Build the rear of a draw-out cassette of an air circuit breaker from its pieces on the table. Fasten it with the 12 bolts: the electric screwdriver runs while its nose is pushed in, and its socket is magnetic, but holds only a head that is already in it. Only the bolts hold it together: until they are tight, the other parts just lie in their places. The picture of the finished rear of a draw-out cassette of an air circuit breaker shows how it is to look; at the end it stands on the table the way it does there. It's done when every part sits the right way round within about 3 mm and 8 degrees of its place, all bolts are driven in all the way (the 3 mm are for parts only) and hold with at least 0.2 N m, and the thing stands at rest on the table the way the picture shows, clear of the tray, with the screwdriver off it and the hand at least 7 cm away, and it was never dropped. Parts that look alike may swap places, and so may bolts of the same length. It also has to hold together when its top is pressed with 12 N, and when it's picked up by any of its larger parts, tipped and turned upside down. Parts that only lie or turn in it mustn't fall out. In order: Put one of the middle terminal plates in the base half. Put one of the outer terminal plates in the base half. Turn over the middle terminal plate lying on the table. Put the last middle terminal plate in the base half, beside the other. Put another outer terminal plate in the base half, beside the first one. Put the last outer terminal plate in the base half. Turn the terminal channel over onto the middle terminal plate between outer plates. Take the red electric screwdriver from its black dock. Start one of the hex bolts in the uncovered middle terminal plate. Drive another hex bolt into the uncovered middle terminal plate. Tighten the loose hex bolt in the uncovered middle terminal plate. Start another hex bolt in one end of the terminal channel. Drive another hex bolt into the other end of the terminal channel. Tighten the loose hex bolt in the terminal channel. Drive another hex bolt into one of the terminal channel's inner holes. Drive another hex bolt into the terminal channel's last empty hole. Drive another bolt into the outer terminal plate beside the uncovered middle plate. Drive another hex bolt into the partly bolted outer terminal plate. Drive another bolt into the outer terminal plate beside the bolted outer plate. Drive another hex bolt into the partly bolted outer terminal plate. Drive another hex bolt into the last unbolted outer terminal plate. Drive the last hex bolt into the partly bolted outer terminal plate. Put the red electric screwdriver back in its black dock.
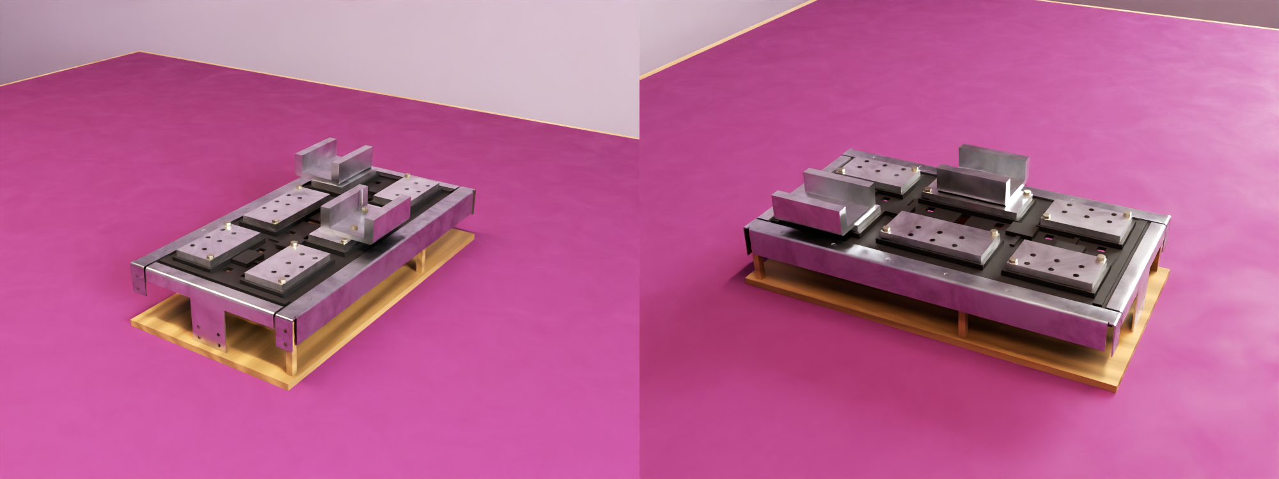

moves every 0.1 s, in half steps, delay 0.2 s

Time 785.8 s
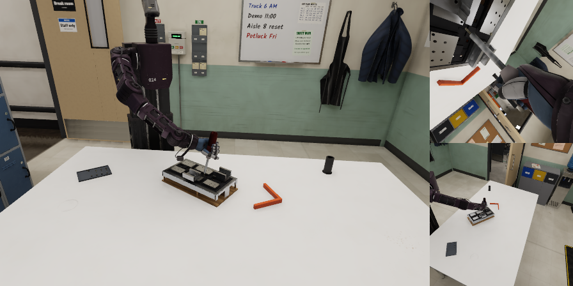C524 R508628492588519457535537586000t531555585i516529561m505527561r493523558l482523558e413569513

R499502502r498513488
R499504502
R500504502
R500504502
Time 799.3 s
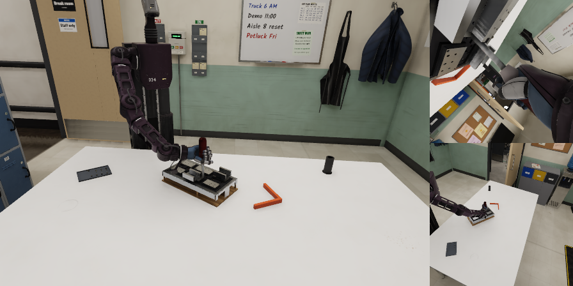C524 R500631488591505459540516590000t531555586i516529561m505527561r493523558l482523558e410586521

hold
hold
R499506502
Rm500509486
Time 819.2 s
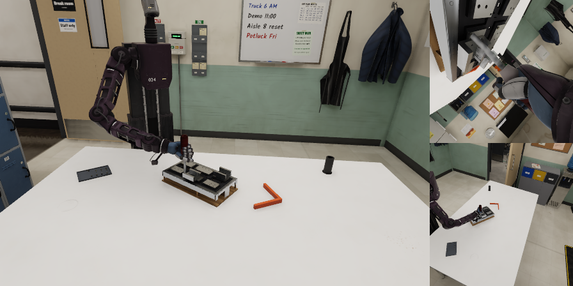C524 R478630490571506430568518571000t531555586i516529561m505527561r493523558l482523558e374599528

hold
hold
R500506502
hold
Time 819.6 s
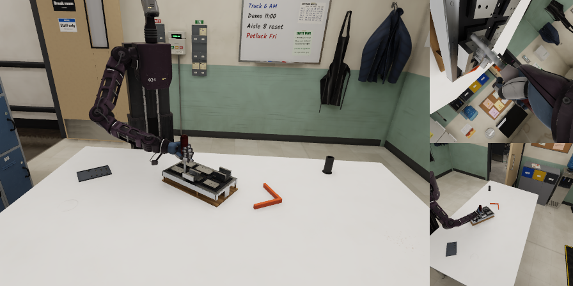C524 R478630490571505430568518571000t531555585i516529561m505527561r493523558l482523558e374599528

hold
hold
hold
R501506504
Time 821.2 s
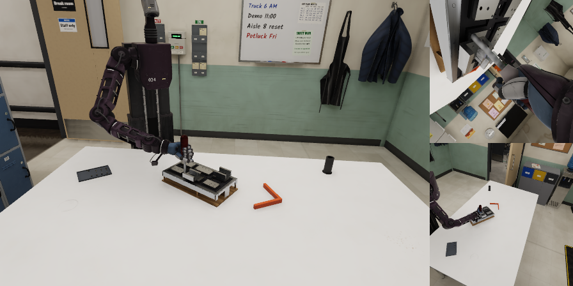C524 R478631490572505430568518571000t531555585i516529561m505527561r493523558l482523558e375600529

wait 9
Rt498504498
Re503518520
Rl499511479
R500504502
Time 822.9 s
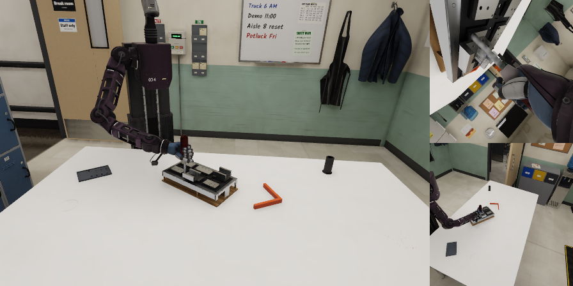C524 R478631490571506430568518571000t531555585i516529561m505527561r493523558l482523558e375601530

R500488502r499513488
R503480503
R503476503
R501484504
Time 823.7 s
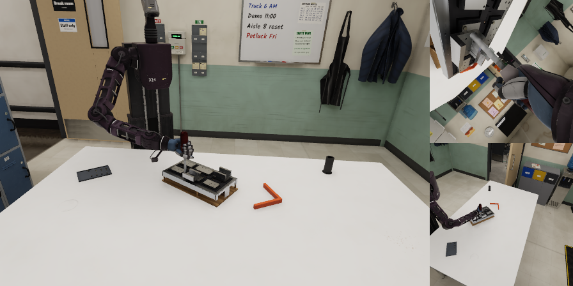C524 R478627490571505430569517571000t531555585i516529561m505527561r493523558l483523558e373599528

Ri502509483
Rl498511479
Rt498503499
hold
hold
hold
hold
hold
Rl499511479
Rr498513488
hold
hold
Rm499509485
hold
hold
hold
hold
hold
hold
hold
hold
Rt498504498
hold
hold
Ri501509483
Rm500509486
hold
hold
hold
hold
hold
hold
Ri502509483
hold
hold
hold
hold
hold
hold
hold
Rt497503497
hold
Rr497513489
hold
Rt498503499
hold
hold
Rt498503499r499513488
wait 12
Rl499512478
hold
hold
hold
hold
hold
hold
hold
hold
hold
hold
hold
Rl498511479
hold
hold
hold
hold
hold
hold
Rl499512479
hold
hold
hold
hold
hold
hold
hold
hold
hold
R500494502
R500484502t499504498l498511479
R499474502
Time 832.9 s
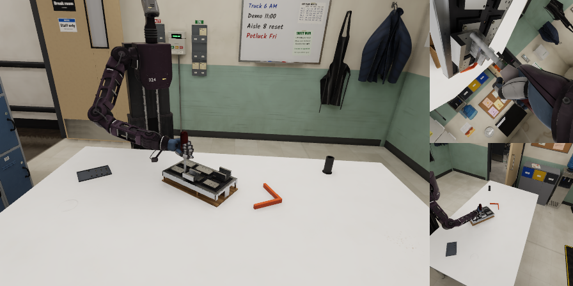C524 R478627490571505430569517571000t531555585i516529561m505527561r493523558l483523558e373599528

R491472504498502500500
R481478505497504503500
R466490504495508503500
R452504505493512504500
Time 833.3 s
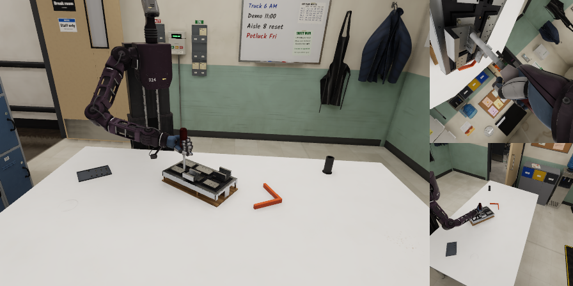C524 R477622490570504429569518570000t531555585i516529561m505527561r493523558l482523558e371596526

R433514506491516504500i501509483
R418516503489520505500
R408522503489524505500t498504498
R405526506489524507500l499512479
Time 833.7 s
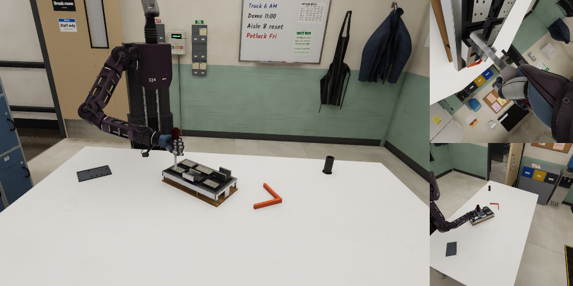C524 R466623490564502423575524562000t531555585i516529561m505527561r493523558l482523558e362596529

R405528508494526508500
R407528508497526507500t497503498
R408530503502526508500
R408532501504526509500
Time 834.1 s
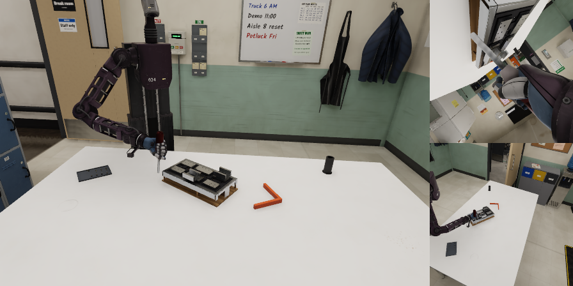C524 R446629490550500413583531547000t531555585i516529561m505527561r493523558l483523558e349600543

R408534501509528510500
R408532503511526510500i502509483
R410528503515526513500
R414526502520526516500e457462508
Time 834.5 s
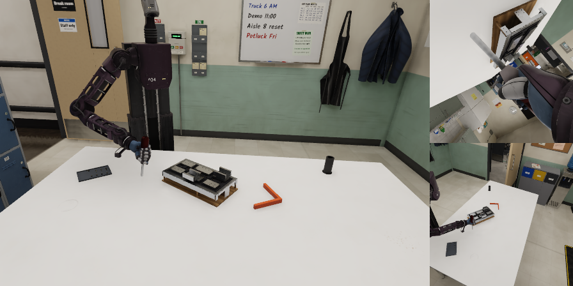C524 R427635490533505406588535533000t530555585i516529561m505527561r493523558l483523558e340600555

R416526501525524517500e457452492
R416526501526524516500
R418524499527524518500
R421524498529524518500
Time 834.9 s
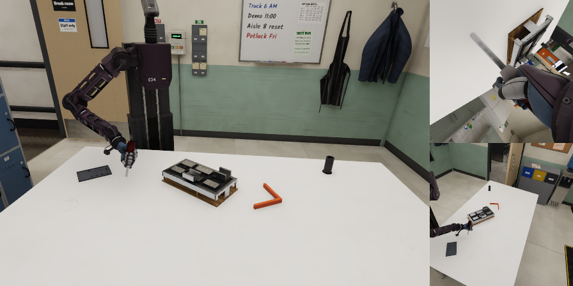C524 R408641490516521404589540524000t530555585i516529561m505527561r493523558l483523558e331593557

R429522496529522520500
R436524497529520520500
R439526496530518522500l498511479
R442528497530516522500
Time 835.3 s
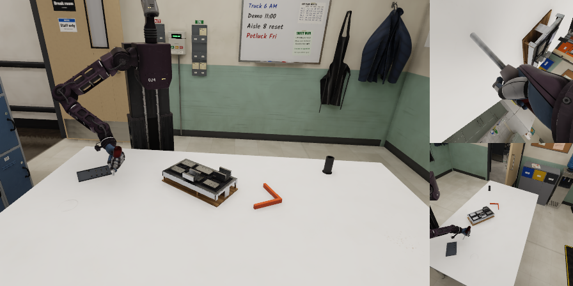C524 R392647489497540408586547518000t530555585i516529561m505527561r493523558l483523558e325582551

R444528497530516522500
R444526497532516521500t498503499
R442524497532516521500
R444522499529514520500
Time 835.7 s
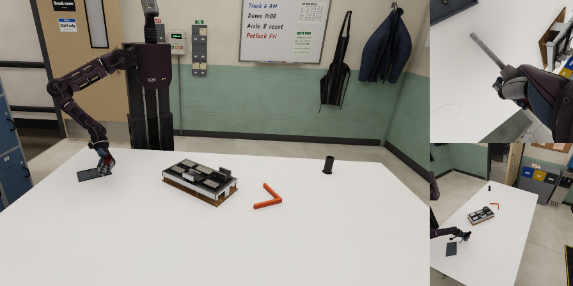C524 R379654488480556419580556519000t530555585i516529561m505527561r493523558l482523558e325575544

R451520499525512519500
R461520499522512515500
R471520501517510512500l499511479
R482520500512506507500
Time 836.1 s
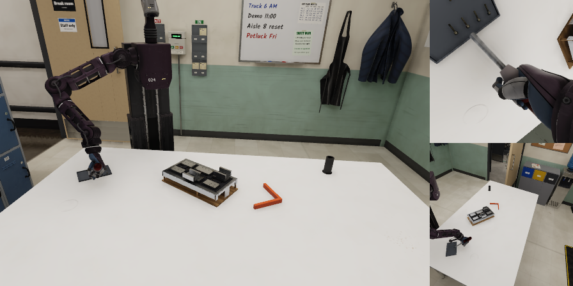C524 R367659488464566433574563523000t531555586i516529561m505527561r493523558l482523558e326572540

R490520500507502504500
R496516499
R500508500
hold
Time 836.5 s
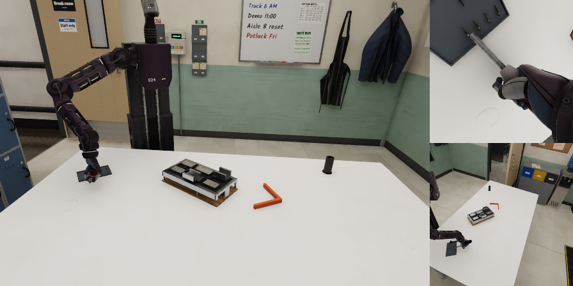C524 R363664488459568440571565525000t531555586i516529561m505527561r493523558l482523558e328574538

R503498503
Rt498503498
hold
hold
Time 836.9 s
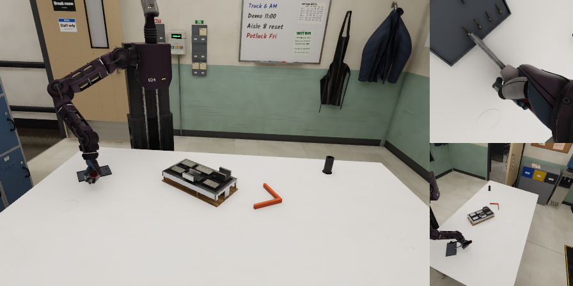C524 R363665488459568440571565525000t531555586i516529561m505527561r493523558l482523558e329575538

hold
R500498502500502498500
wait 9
Rt498503498
hold
Rl499512478
hold
R502502500502500500500
R500508500504500501500
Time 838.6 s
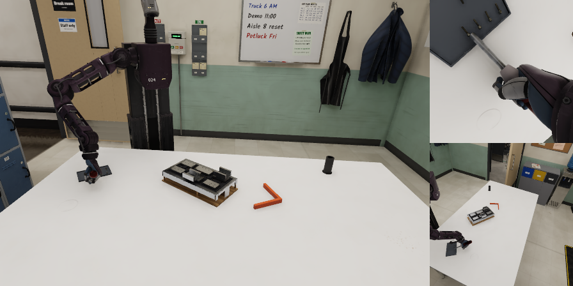C524 R363665488458568440572565524000t531555585i516529561m505527561r493523558l483523558e329575538

R500512498504502501500i502509483
R500514500504502501500
R499514502507502503500
R499514504509500504500l499512479
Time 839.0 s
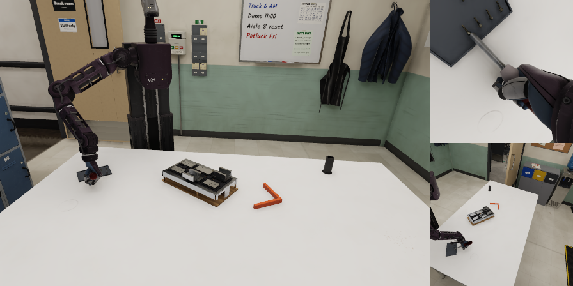C524 R363667487458569442572565525000t531555585i516529561m505527561r493523558l483523558e330576538

R501510506
R499504506
R496500509498502499500r498513489
R494500510498504499500
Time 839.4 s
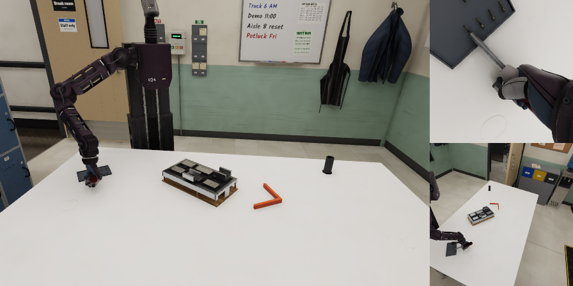C524 R362670488456571445570565528000t531555585i516529561m505527561r493523558l483523558e332578537

R494500508
R494500508498502500500
R494500508498502500500l498511479
R494500508498504499500
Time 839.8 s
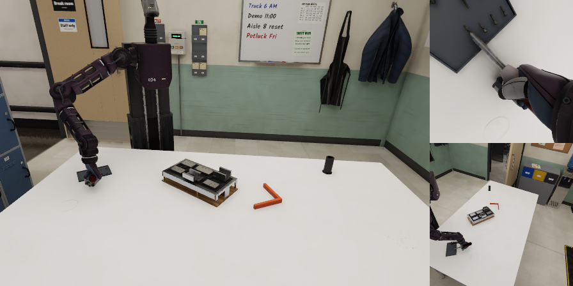C524 R361670490455572447571565527000t531555585i516529561m505527561r493523558l483523558e331577537

R492500508
R492500510498502499500
hold
hold
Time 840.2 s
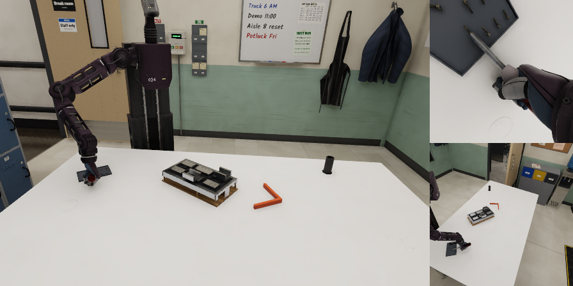C524 R359670491454572448571565526000t531555585i516529561m505527561r493523558l482523558e330577538

hold
Rt498503499
hold
hold
hold
Rr498513488
hold
Rt498504498
hold
hold
Rl499512479
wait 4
Rt498504497
hold
hold
hold
Rm500509486
R500498500
R500498502
R499498506i502509484r499513489
R500498508
R500500510498496500500
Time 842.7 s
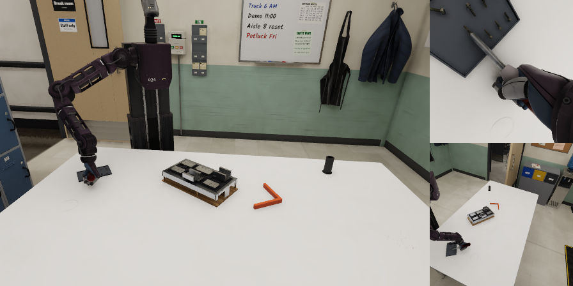C524 R359670492454572448572565526000t531555585i516529561m505527561r493523558l483523558e329576538

R503500512498494500500t498504499
R503500512498494499500
R503500512498494499500
R501500512
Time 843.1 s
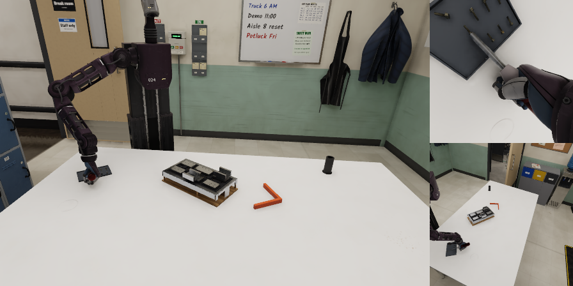C524 R359670494455571447571565527000t531555585i516529561m505527561r493523558l483523558e329575539

R503500514498496499500
R503500512498496499500l498511479
R502500508498496499500t497504497
Rr498513488
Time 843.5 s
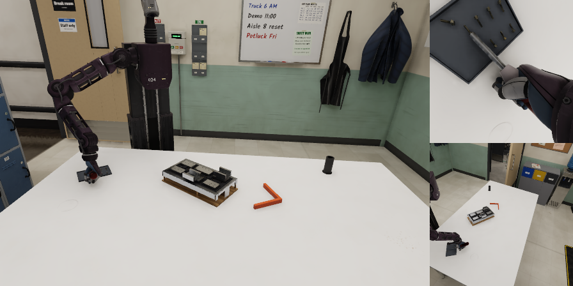C524 R359670496457572445570565530000t531555586i516529561m505527561r493523558l483523558e328575540

hold
hold
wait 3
Rr498513489l499512479
hold
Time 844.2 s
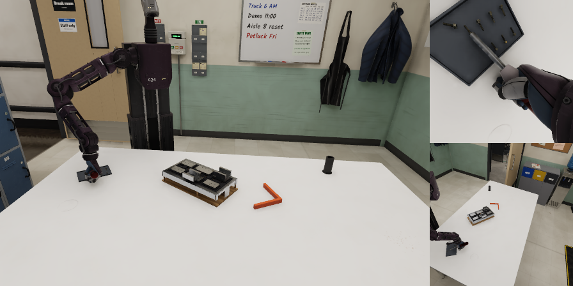C524 R359670497458572445570565531000t531555585i516529561m505527561r493523558l483523558e327574540

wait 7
Ri502510484
hold
Rt498503498
hold
hold
hold
hold
hold
R499498502m499509486r498513488
R497498507
R496498511498502500500t498503499
R495496514498504500500l498511479
R495496512498504499500
hold
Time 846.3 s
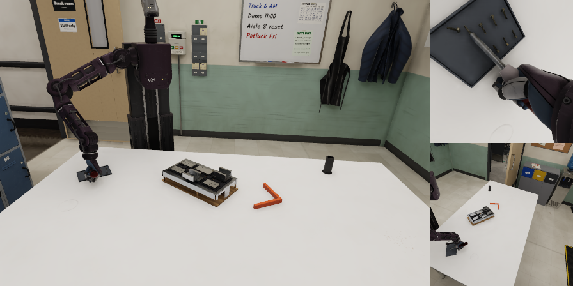C524 R358670499457571445569565530000t531555585i516529561m504527561r493523558l483523558e327574540

Rm500509486
Rt498504498
Ri501510484
hold
Rl499512479
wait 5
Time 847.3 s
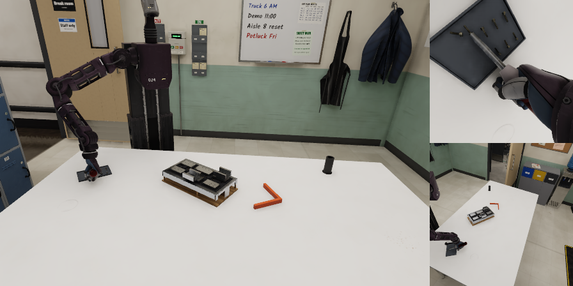C524 R357670500456571445570565529000t531555586i516529561m505527561r493523558l482523558e326573541

Ri502510484
hold
hold
hold
hold
hold
Rm500509486
R500498502r499513489
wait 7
Rr498513489
R501498504
R502498508
R500498508
R500498508498498500500
R499498506r498513488
hold
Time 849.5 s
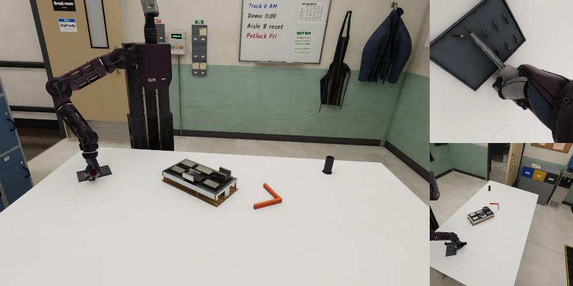C524 R357670501456571445570565529000t531555586i516529561m505527561r493523558l483523558e325573541

hold
R502500501
Rl498511479
hold
Ri502509484
hold
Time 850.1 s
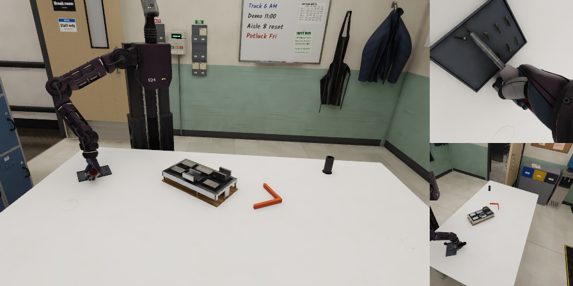C524 R357670501457571444570566529000t531555586i516529561m505527561r493523558l482523558e325573542

Rt497504497
hold
hold
Rl499512479
Rt498503498
hold
hold
Rt498503499
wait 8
Rr498513489
hold
hold
R494498501498506500500
R488498501498514500500
R488498501497514503500
R494498501497508505500
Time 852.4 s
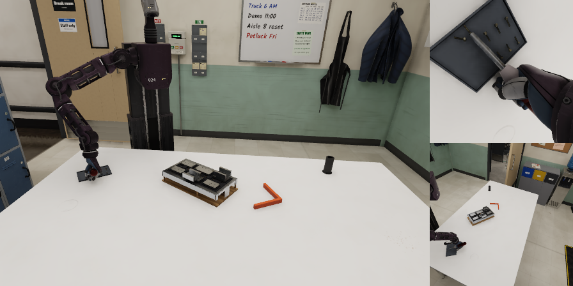C524 R356670501456571445570566528000t531555585i516529561m505527561r493523558l482523558e325573542

R500500500497502503500
R501500498
R501498498497502507500
R500498498495506514500
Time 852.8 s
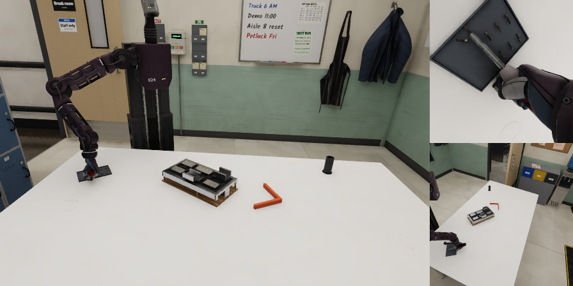C524 R354670501450569447570568523000t531555585i516529561m505527561r493523558l482523558e325573542

R500498500495506514500
R500498502494504508500
R499500502496502507500
R499502502497502507500
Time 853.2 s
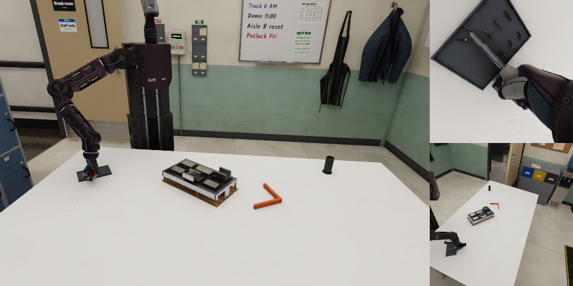C524 R354669501444565448565573520000t531555585i516529561m505527561r493523558l482523558e326575542

R500500500499502504500
R501500498499502502500
R501498498497502507500
R500498498495504512500
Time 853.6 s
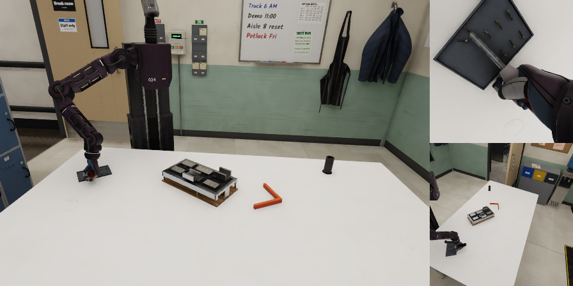C524 R353669501440562448562576519000t531555585i516529561m505527561r493523558l482523558e327577542

R498498500495506512500r499513488
R499498502494504510500
R499496504493504506500
R499496504493502504500
